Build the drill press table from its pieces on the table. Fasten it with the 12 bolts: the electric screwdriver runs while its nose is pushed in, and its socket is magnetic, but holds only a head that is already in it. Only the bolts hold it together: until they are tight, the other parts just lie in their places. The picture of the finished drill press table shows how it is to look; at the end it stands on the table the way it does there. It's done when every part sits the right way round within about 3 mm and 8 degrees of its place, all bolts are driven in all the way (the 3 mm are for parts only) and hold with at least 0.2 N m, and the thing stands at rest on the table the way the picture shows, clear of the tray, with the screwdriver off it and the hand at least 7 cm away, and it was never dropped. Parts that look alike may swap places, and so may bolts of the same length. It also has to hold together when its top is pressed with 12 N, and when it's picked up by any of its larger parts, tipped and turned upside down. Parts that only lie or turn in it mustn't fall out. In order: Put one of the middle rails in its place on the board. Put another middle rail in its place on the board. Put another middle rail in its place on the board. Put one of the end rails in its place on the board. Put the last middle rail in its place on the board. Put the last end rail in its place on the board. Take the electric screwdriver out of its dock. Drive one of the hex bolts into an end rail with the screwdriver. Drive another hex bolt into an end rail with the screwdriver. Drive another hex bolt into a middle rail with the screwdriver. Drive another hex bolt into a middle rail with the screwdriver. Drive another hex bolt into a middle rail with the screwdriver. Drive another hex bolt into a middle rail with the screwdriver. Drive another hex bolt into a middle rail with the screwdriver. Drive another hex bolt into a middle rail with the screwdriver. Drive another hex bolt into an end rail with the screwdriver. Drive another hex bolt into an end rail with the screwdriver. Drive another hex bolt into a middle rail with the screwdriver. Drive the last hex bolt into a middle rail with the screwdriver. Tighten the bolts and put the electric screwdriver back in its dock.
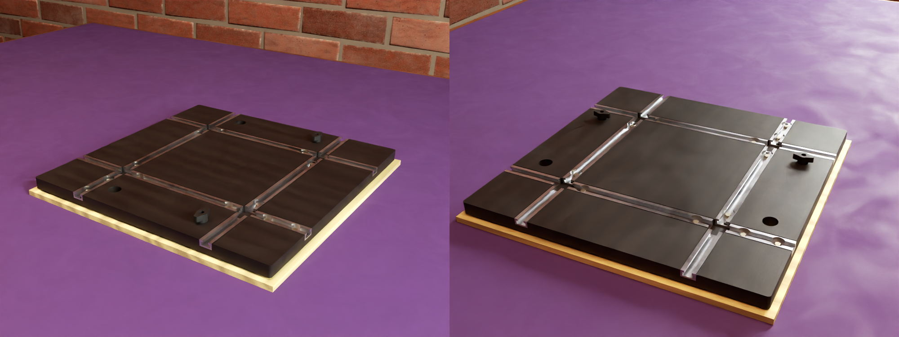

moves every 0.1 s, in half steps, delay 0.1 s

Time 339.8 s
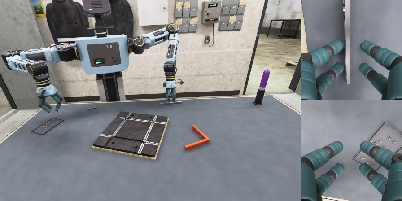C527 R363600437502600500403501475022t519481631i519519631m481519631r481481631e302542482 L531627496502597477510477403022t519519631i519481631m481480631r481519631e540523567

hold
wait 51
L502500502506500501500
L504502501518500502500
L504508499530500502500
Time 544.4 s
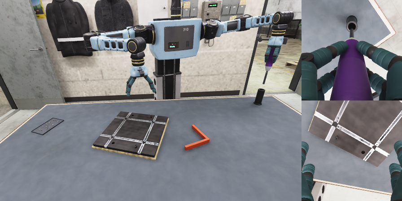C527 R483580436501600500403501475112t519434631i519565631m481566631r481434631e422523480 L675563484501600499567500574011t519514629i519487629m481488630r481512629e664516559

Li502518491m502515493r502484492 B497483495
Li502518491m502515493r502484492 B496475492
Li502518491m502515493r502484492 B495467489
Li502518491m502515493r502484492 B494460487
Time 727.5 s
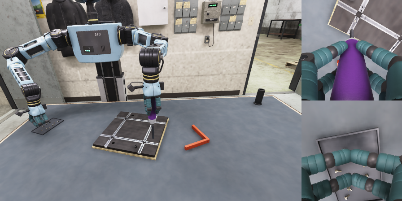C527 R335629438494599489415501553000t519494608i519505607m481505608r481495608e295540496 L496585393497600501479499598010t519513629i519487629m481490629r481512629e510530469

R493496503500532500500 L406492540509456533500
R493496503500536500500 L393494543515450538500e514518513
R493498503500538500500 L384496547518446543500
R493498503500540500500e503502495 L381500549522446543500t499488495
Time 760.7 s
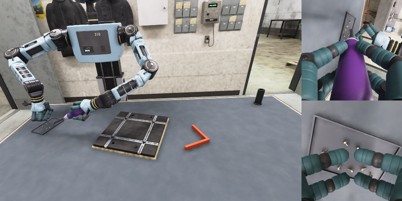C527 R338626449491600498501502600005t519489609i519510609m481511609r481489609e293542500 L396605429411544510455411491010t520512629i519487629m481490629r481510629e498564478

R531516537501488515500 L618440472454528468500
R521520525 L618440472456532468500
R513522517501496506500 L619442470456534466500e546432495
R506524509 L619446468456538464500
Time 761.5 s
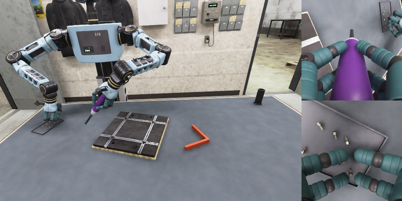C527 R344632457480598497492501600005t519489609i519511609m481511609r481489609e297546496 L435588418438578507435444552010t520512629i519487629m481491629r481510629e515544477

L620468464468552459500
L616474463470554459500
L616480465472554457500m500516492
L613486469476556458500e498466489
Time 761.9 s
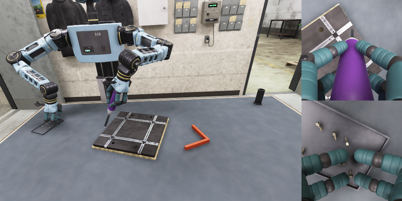C527 R344633457480598497492501600005t519489609i519511609m481511609r481489609e297546496 L455584411459591505445471578009t520513629i519487629m481491629r481510629e517537476

L611492470478556457500
L606496473484556458500
L598502473487550463500
L580512478492542470500
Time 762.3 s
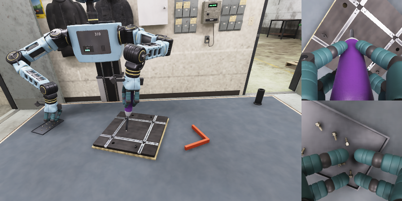C527 R344633457480598497492501600005t519489609i519511609m481511609r481489609e297546496 L474583406482598502469493595009t520513629i519487629m481491629r481510629e517532475

L563520483495532474500
L541526490495522483500
L524526495
L511522498499506496500
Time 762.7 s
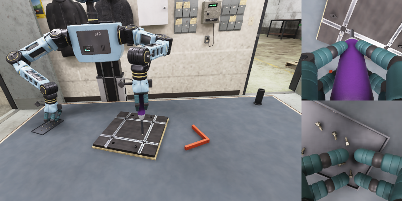C527 R344633457480598497492501600005t519489609i519511609m481511609r481489609e297546496 L486586402497600500488500599009t520513629i519487629m481491629r481510629e516531474

L504516501
L500508502
hold
hold
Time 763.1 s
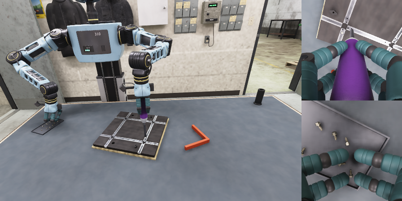C527 R344633457480598497492501600005t519489609i519511609m481511609r481489609e297546496 L488590402499600500491500600009t520513629i519487629m481491629r481510629e516533474

hold
hold
hold
hold
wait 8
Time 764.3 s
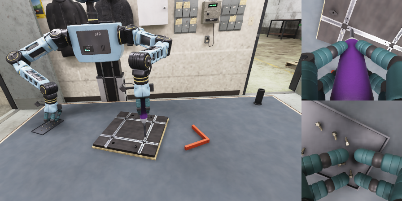C527 R344633457480598497492501600005t519489609i519511609m481511609r481489609e297546496 L487590402499600500491500600009t520513629i519487629m481491629r481510629e516533474

hold
hold
hold
hold
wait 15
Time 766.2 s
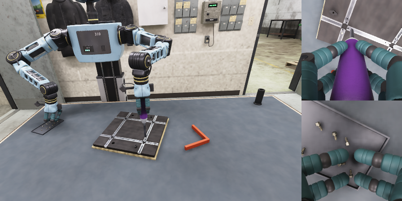C527 R344633457480598497492501600005t519489609i519511609m481511609r481489609e297546496 L487590402499600500491500600009t520513629i519487629m481491629r481510629e516533474

hold
hold
hold
hold
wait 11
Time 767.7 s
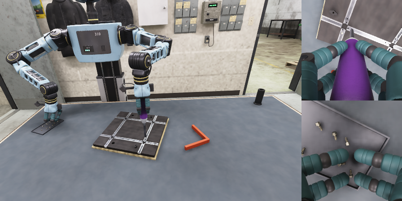C527 R344633457480598497492501600005t519489609i519511609m481511609r481489609e297546496 L487590402499600500491500600009t520513629i519487629m481491629r481510629e516533474

hold
hold
hold
hold
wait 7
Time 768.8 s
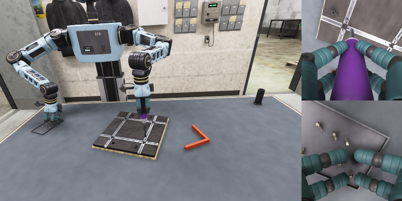C527 R344633457480598497492501600005t519489609i519511609m481511609r481489609e297546496 L487590402499600500491500600009t520513629i519487629m481491629r481510629e516533474

hold
hold
hold
hold
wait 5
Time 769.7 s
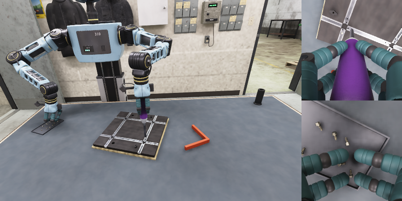C527 R344633457480598497492501600005t519489609i519511609m481511609r481489609e297546496 L487590402499600500491500600009t520513629i519487629m481491629r481510629e516533474

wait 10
R500500500500496500500 L500498502
R500502498500490500500 L500502502
R499504496500488500500 L498504500
R498508498 L498506502
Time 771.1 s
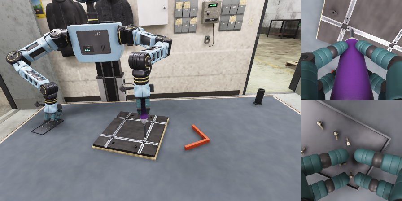C527 R344634457480598497489501599005t519489609i519511609m481511609r481489609e297546496 L487591402499600500491500600009t520513629i519487629m481491629r481510629e516533474

R500510500 L498504502
R500512502500498500500 L500502502
hold
R500506502 L502500502
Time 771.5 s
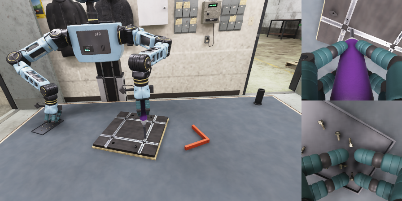C527 R344635456481598496487501599005t519489609i519511609m481511609r481489609e298547496 L487592402499600500491500600009t520513629i519487629m481491629r481510629e515533474

Rt500501500i500499500m500498499r500502499
Rt500502499i500497498m500496498r500504498 L499500504
L499500504
Rt500502499i500497498 L499502504
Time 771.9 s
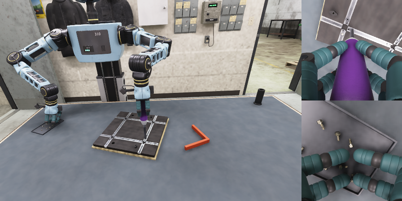C527 R344636456481598496486501599002t519490608i519509608m481508608r481491608e298547495 L487592402499600500491500600009t520513629i519487629m481491629r481510629e515534474

Rm500498499r500502499
L500502502
Rt500501499i500498500m500498499 L500502502
hold
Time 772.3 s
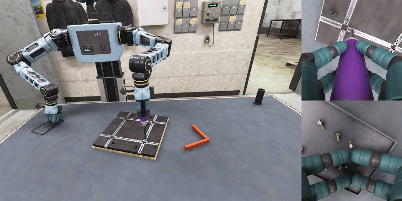C527 R344636456481598496486501599000t519492608i519507607m481507607r481493607e298547495 L487593402499600500491500600009t520513629i519487629m481491629r481510629e515534474

Rt500501500r500501500
L500500502
Rt500501500r500502500
Ri500499500
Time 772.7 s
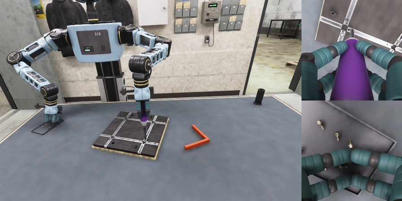C527 R344636456481598496486501599000t519492608i519506607m481506607r481493607e298547495 L487593402499600500491500600009t520513629i519487629m481491629r481510629e515534474

Rt500502500m500498500
hold
Ri500498499
Rm500498499r500502499
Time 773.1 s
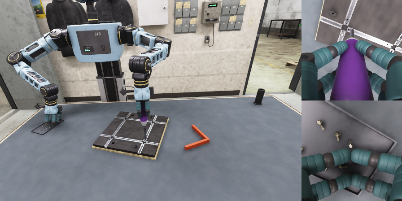C527 R344636456481598496486501599000t519493608i519506608m481505608r481494608e298547495 L487593402499600500491500600009t520513629i519487629m481491629r481510629e515534473

Rt500502499i500497499
hold
Rr500502499
Rm500498499
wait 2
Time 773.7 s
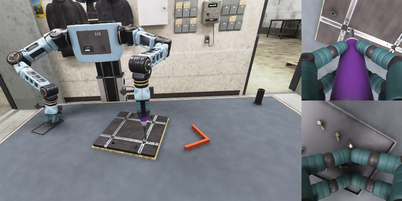C527 R344636456481598496486501599000t519493609i519506608m481505608r481494608e298547495 L487593402499600500491500600009t520513629i519487629m481491629r481510629e515534473

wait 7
R502500502
hold
hold
hold
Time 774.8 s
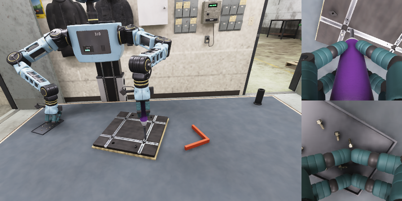C527 R344636456481598496486501599000t519493609i519506608m481505608r481494608e298547495 L487593402499600500491500600009t520513629i519487629m481491629r481510629e515534473

hold
hold
hold
hold
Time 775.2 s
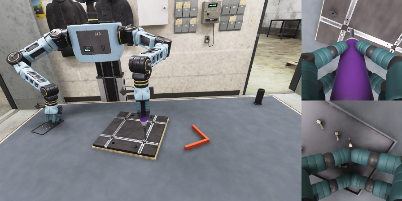C527 R344636456481598496486501599000t519493609i519506608m481505608r481494608e298547495 L487593402499600500491500600009t520512629i519487629m481491629r481510629e515534473

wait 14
Rt500504498i500495497m500495497r500505497 L500502502
R498500502t500506496i500491494m500492494r500509494 L500504502
Rt500507495i500490493m500491493r500510493 L500506502
Ri500490492m500490492r500510492 L500508502
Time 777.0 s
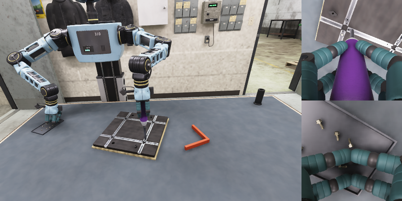C527 R344636456481598496486501599000t519494608i519505608m481505608r481495608e298547495 L487594402499600500491500600009t520512629i519487629m481491629r481510629e515534473

L500510502
L500510502
L500510502
hold
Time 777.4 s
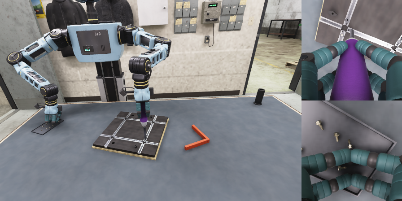C527 R344636456481598496486501599000t519494608i519505607m481505608r481495608e298547495 L487594402499600500491500600009t520512629i519487629m481491628r481510629e515534473

L500508502
L500508502
hold
L500508502
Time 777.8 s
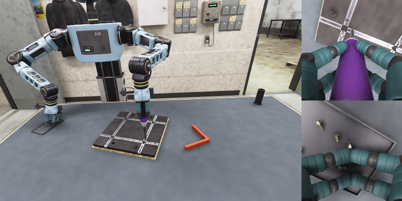C527 R344636456481598496486501599000t519494608i519505607m481505608r481495608e298547495 L487595402499600500491500600009t520512629i519487629m481491628r481510629e515535473

R502498500
R502494500
R502488500
R500484500 L502508502
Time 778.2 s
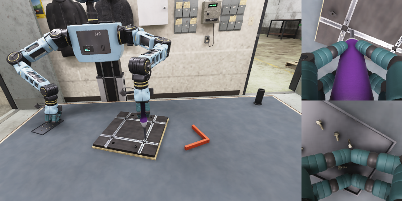C527 R344636456481598496486501599000t519494608i519505607m481505608r481495608e298547495 L487595402500600500491500600009t520512629i519487629m481491628r481510629e515535473

R500478500
R500472500
R500470500 L500508502
R502472500
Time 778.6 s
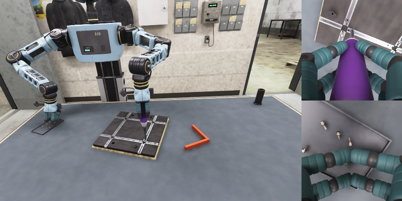C527 R344632456481598496486501599000t519494608i519505607m481505608r481495608e297546496 L487595402499600500491500600009t520512629i519487629m481491628r481510629e515535473

R500478500
R502486500
hold
hold
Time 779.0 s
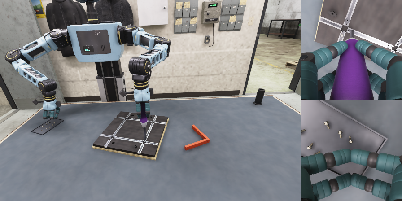C527 R344629456481598496486501599000t519494608i519505607m481505608r481495608e296544496 L487595402500600500491500600009t520512629i519487629m481491628r481510629e515535473

hold
hold
hold
hold
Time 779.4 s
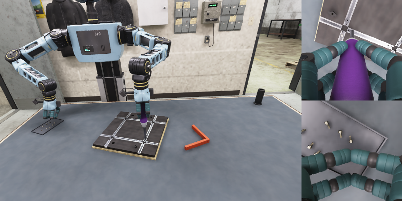C527 R344629456481598496486501599000t519494608i519505607m481504608r481495608e296544496 L487595402500600500491500600009t520512629i519487629m481491628r481510629e515535473

hold
hold
hold
hold
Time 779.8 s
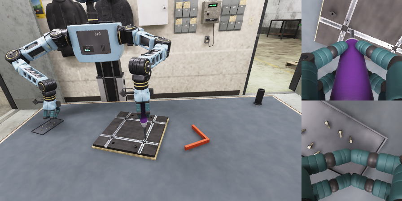C527 R344629456481598496486501599000t519494608i519505607m481504608r481495608e296544496 L487595402500600500491500600009t520512629i519487629m481491628r481510629e515535473

hold
hold
L499506504500502500500m500512494
Lm500514492
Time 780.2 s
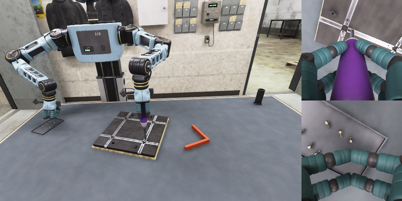C527 R344629456481598496486501599000t519494608i519505607m481504608r481495608e296544496 L487595402500600499490500600009t521512629i519487629m481493628r481509628e515535473

hold
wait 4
Lt498491496i500516493m500511494r500488494
Lt498494498i500511496m500507497r500493497
Lt498497500i500507498m500503499r500496499
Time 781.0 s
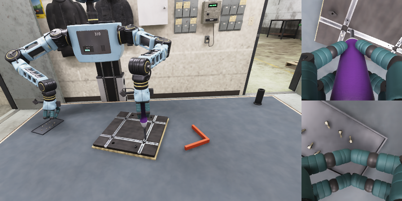C527 R344629456481598496486501599000t519494608i519505607m481504608r481495608e296544496 L487595402500600499491501600009t521512629i519486629m481492628r481509628e515535474

Lt498498500i500505499m500501500r500499500
Lt498499500i500503499m500499500r500501500
Lt498499500i500502500m500498501r500502501
Lt498500500i500501500m500497501r500503501
Li500501500m500497501
Lt499501500i500500499m500496501r500504501
Li500499500
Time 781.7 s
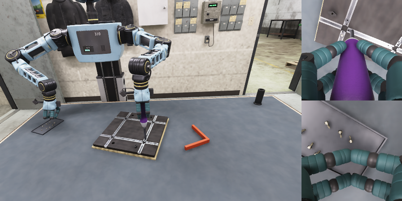C527 R344629456481598496486501599000t519494608i519505607m481504608r481495608e296544496 L487595402500600499491501600013t520514630i519485630m481491629r481510629e515535474

hold
Lm500496502r500505502
hold
Lt499496499i500506498m500502499r500499499
Lt499491497i500514495m500510496r500491496
Lt499486495i500521491m500516492r500484492
hold
L500502502
L500498502
L500490500
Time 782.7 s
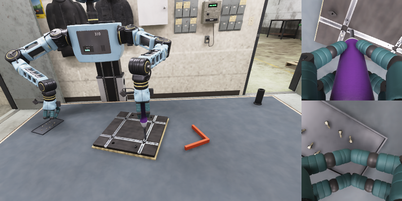C527 R344629456481598496486501599000t519494608i519505607m481504608r481495608e296544496 L487595402500600499491501600011t520513630i519486630m481492628r481509628e515535474

L500482500
L500468502
L497452504e505478497
L499444506
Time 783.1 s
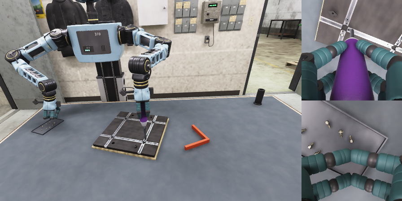C527 R344629456481598497486501599000t519494608i519505607m481504608r481495608e296544496 L487594401500600500491500600011t520513630i519486630m481492628r481509628e515534473

Rm500490493 L499450506
L499466504t498487494
L500480502
hold
